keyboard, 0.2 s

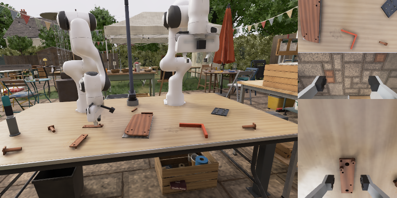R -313 346 855, 0 100 0, 1 0 -100, 49. L 223 10 753, 0 100 -1, 99 0 15, 80. Camera 380, -1 25 97, 100 3 0

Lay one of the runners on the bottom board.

R> f11
